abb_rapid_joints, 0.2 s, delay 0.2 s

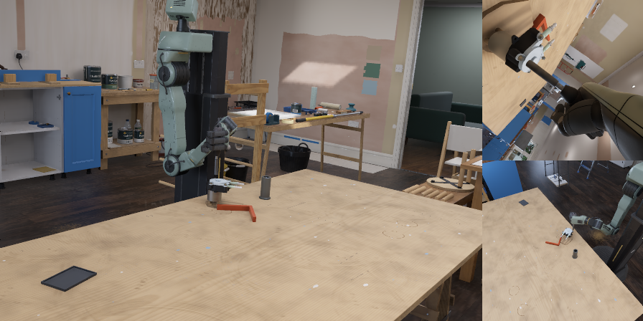R joints -95 0 135 -71 -77 -48, 299 389 233, 98 -17 -4, 17 99 -4, 0, tips 44 75 124, 27 47 79, 7 46 79, -13 43 72. Torso joints 505. Base. Camera 1710 1706 615, -76 -61 -22, -63 77 7
MoveAbsJ [-94.9,0.5,134.6,-71.3,-77.0,-48.2], vmax, fine, tool0;
g_MoveTo 0.0;
Set_thumb [43.9,74.9,123.9];
Set_index [26.8,47.2,78.9];
Set_middle [7.2,46.3,78.8];
Set_ring [-13.1,43.2,72.4];
Set_torso [504.6];
Set_base [0.0,0.0,0.0];

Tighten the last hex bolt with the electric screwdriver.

MoveAbsJ [-94.8,0.8,135.0,-70.9,-77.4,-48.9], vmax, fine, tool0;
Set_thumb [43.2,77.1,122.0];
Set_index [27.0,55.3,69.0];
Set_middle [7.1,56.0,73.5];
Set_ring [-13.4,51.9,65.1];
